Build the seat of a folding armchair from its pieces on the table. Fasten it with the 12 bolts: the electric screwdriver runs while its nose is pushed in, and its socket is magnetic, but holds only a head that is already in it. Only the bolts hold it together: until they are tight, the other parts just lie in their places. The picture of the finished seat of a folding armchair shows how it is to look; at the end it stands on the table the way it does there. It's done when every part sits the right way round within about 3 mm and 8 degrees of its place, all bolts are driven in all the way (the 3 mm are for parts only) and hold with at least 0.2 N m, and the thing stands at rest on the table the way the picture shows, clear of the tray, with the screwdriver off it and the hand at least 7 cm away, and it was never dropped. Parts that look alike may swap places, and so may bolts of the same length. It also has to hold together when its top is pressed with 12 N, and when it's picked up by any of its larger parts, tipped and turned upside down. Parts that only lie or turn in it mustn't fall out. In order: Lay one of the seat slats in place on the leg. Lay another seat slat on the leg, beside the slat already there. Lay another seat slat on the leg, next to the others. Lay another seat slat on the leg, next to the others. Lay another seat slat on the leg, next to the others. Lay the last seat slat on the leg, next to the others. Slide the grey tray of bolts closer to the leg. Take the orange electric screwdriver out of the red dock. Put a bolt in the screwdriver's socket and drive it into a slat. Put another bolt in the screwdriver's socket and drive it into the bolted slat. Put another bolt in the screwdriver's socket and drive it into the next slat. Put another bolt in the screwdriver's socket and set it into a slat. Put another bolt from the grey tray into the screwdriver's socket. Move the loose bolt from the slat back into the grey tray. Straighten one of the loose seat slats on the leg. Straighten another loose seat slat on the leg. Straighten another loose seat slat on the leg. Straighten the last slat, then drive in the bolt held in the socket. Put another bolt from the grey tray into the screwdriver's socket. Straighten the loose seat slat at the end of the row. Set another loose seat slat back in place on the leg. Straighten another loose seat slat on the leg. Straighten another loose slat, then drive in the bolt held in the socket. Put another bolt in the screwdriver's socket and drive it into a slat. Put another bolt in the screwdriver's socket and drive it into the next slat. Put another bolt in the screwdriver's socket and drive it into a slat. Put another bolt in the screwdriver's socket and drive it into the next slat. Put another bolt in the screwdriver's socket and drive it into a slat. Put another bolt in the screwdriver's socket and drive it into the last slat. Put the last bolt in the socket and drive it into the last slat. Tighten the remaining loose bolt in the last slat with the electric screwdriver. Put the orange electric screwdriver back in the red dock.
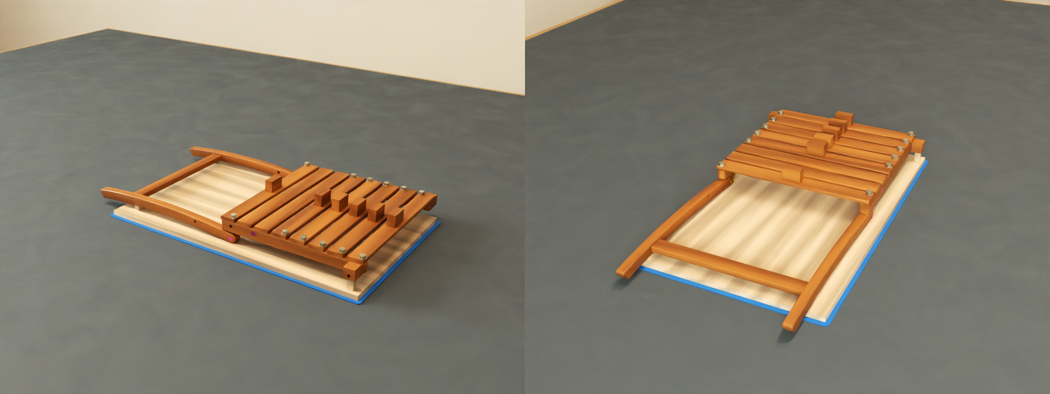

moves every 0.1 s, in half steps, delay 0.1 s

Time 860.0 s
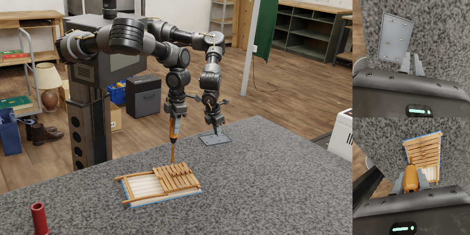C527 R506654538497600499536500407032e465555506 L561689598524596514553500415009e551590638

L508508517491428511500e507502511
L507508515489428511500
L509506515487426509500
L508510519487428507500e516508536
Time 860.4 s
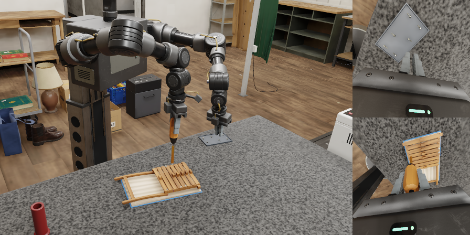C527 R506653538497600499536500407032e464556506 L563691601509598515588500452009e553592642

L510508517485428505500e516500538
L515506514486428503500
L515508512484428502500
L513510511484430500500
